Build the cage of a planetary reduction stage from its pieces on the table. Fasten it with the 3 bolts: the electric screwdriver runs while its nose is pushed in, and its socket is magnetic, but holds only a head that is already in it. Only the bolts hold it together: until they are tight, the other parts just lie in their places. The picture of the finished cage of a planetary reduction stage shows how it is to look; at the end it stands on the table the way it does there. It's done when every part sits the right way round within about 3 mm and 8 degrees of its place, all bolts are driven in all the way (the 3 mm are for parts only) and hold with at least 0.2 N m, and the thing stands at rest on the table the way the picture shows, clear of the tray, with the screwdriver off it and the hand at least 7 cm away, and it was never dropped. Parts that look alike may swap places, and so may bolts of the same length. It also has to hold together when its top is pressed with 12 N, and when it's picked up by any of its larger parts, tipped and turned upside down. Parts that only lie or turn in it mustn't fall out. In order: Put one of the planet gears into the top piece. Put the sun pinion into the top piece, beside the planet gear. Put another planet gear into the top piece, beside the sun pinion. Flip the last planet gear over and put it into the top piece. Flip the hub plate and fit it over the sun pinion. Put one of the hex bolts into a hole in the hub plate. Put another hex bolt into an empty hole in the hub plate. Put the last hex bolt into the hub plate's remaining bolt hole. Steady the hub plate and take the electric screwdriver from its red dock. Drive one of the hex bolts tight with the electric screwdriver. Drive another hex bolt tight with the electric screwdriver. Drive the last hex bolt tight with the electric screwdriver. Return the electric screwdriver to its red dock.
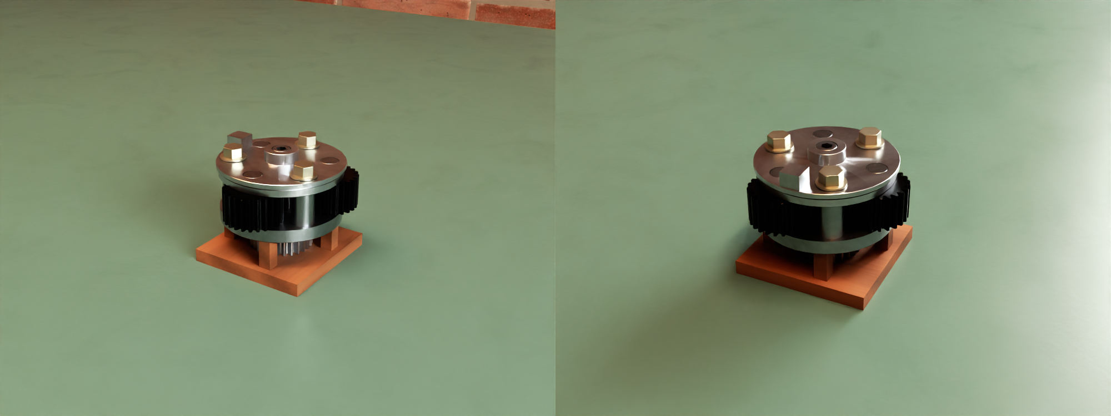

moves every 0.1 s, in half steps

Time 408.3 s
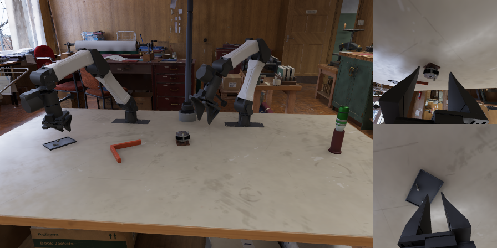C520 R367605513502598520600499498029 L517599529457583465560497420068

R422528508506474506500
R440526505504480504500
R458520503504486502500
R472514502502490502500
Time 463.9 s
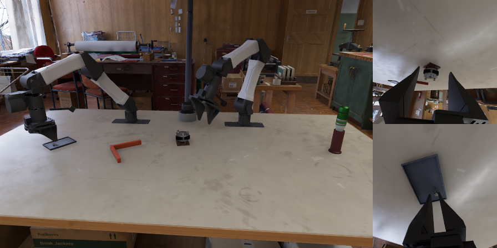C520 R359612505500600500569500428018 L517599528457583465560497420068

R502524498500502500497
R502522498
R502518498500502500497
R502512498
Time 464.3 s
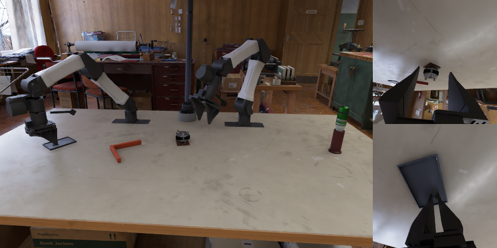C520 R359616504500600500569500427012 L517599528457583465560497420068

hold
R500504498500500500500
hold
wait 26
R500506500500498500500
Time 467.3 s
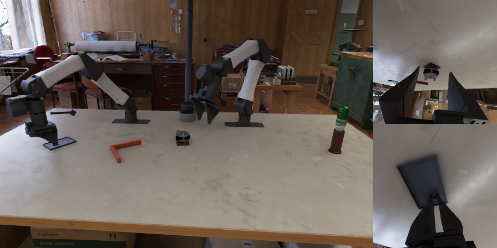C520 R359616504500600500569500427012 L517599528457583465560497420068

R500508500500496500500
R500512502500494500500
R500510502500494500500
R500508502
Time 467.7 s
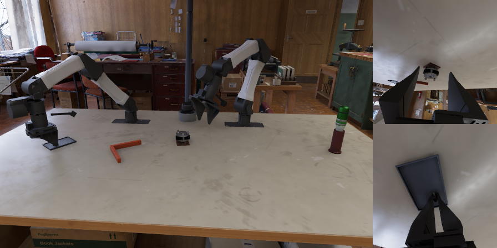C520 R359618505500600500570500429012 L517599528457583465560497420068

R500504500500496500500
hold
R500504500500498500497
hold
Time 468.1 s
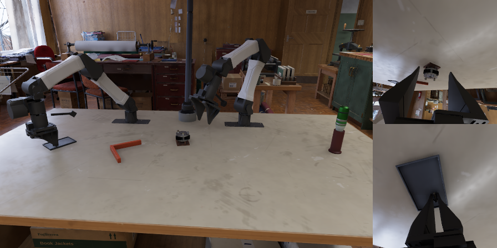C520 R359618505500600500571500430011 L517599528457583465560497420068

hold
R502504498500498500497
hold
R504504496498500498500
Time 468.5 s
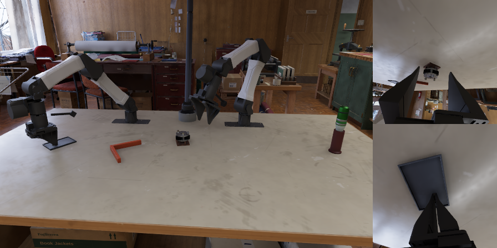C520 R359618505499600501571501430004 L517599528457583465560497420068

hold
hold
R504504496498500498508
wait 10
R504502496
R504496496
R506490496498498498500
R506482496498494498500
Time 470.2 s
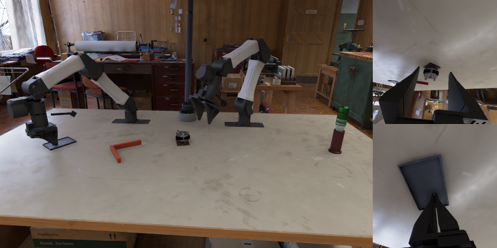C520 R359617505499600501571501430004 L517599528457583465560497420068

R504476498498486498500
R500482498498476498500
R498490498500466500500
R498496498500460500500
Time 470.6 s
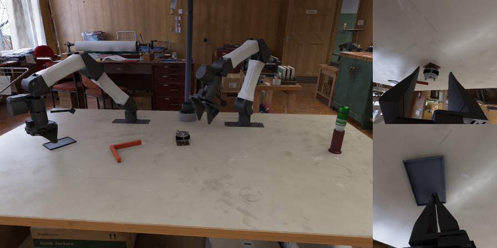C520 R359614505500600500580500440004 L517599528457583465560497420068

R498498500500458500500
R496500502500458500500
R496500502500458500500
R496498500500458500500
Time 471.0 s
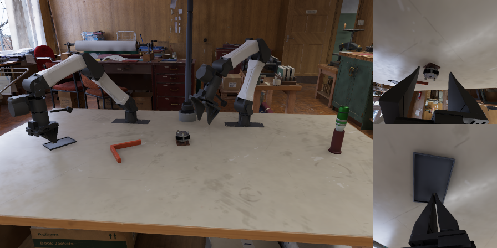C520 R359614505500600500593501464004 L517599528457583465560497420068

R496498498500458500500
R498498498500458500500
R498498500498458500500
R496498500498458500500
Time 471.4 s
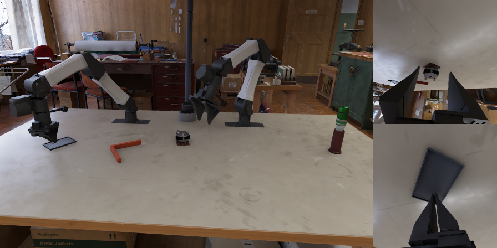C520 R358614505500600500599500490004 L517599528457583465560497420068

R494500498500458500500
R494498498500458500500
R496498498498458500500
R496498500498458500500
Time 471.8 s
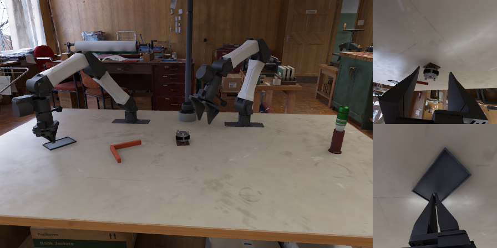C520 R357614505500600500599500517004 L517599528457583465560497420068

R496500498500458500500
R498498498500458500500
R498498498498458500500
R496498498498458500500
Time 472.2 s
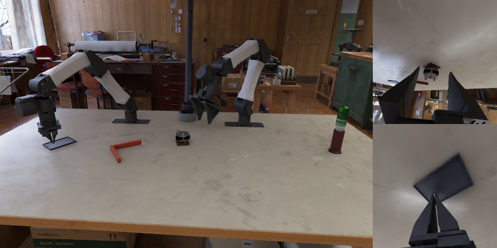C520 R357614505500600500591500542004 L517599528457583465560497420068

R496502498498462500500
R496506500498468500500
R496512500496476500500
R496514500
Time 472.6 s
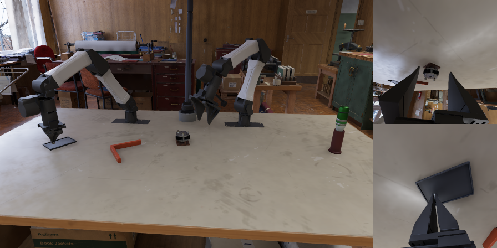C520 R356616506500600500580500560004 L517599528457583465560497420068

R498512498496494500514
R498506498496498500508
R498500500498500500506
R498494498
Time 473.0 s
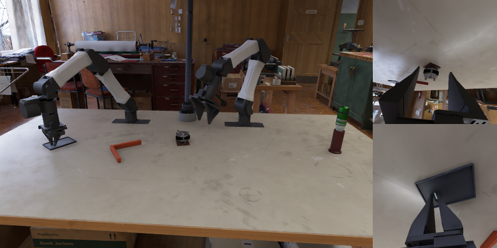C520 R356617506500600498579501562016 L517599528457583465560497420068

R500486498
R500474500
R500466500
R500466498
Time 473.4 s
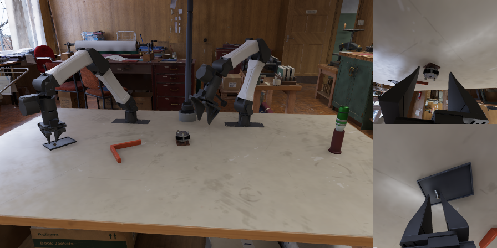C520 R356614506500600498579501562024 L517599528457583465560497420068

R500474498
R500484500
hold
hold
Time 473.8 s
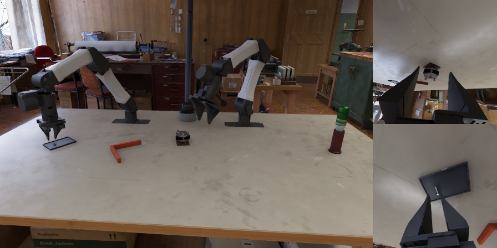C520 R356611506500600498579501562024 L517599528457583465560497420068

hold
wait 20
R500496500500500500504
R500494500502500502500
R500492500506500504500
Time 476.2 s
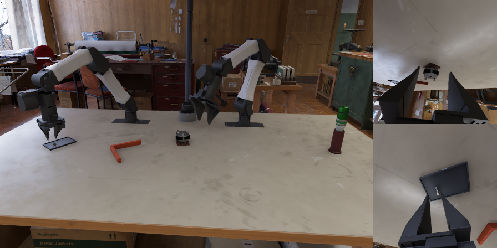C520 R356610505500600499578501562028 L517599528457583465560497420068

R500488500515502509500
R504486498523502514500
R506488498528502520500
R506496496528500520500
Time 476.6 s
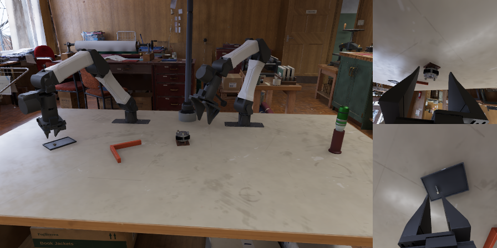C520 R356608505490599513579500562028 L517599528457583465560497420068

R506504496521500518500
R504508498517500517500
R502508500513500513500
R500506500509500509500
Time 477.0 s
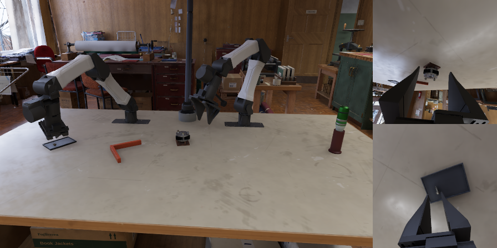C520 R357609504481595523578501562028 L517599528457583465560497420068

hold
hold
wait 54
R500502502502500502497
R500504502502498502500
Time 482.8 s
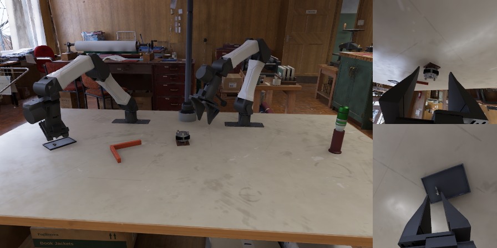C520 R357609504479595524578501563025 L517599528457583465560497420068

R500510502502494502500
R502514500502486504497
R504516500500480504500
R504516500500480504497
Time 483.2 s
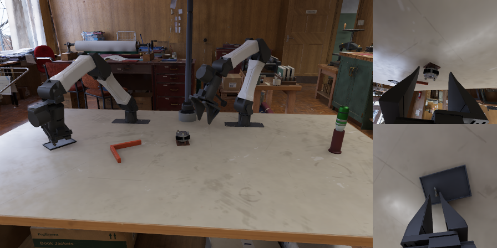C520 R358613505476594523572501569019 L517599528457583465560497420068

R502512500500484504500
R502506500
hold
hold
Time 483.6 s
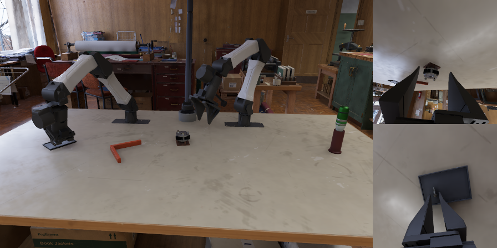C520 R358614505474594522569502572019 L517599528457583465560497420068

hold
R498496498500498502503
hold
R498496498500498502497
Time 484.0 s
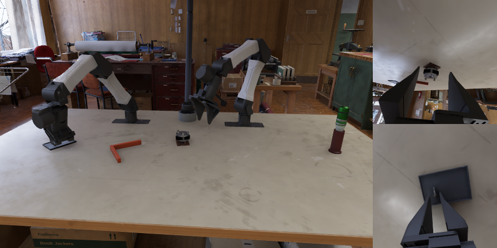C520 R358614505474594522569502573022 L517599528457583465560497420068

hold
hold
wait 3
R498498498498498500503
hold
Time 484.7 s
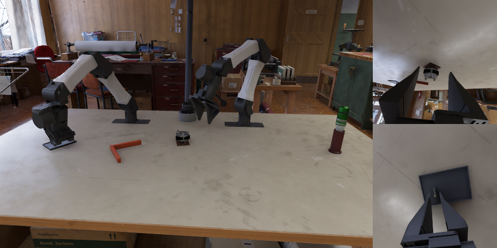C520 R358614505473594522568503573022 L517599528457583465560497420068

R500498498500498500497
R500498500
R498498500500500500500
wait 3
R500500500500500500503
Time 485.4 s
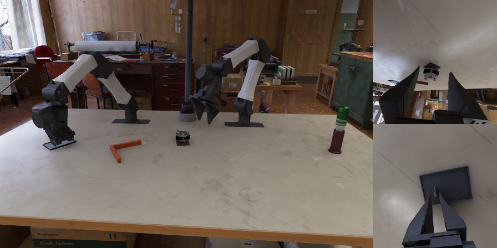C520 R358614505473594522568503573019 L517599528457583465560497420068

hold
hold
R500498500500500500497
hold
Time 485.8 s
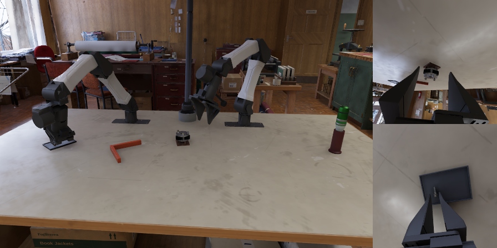C520 R358614505473594522568503573019 L517599528457583465560497420068

hold
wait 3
R500500500500500500503
hold
R500500500500500500497
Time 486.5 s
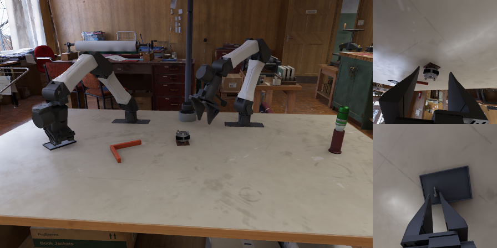C520 R358614505473594522568503573022 L517599528457583465560497420068

hold
R500502500
R500504500498500500500
R500510500496500502500
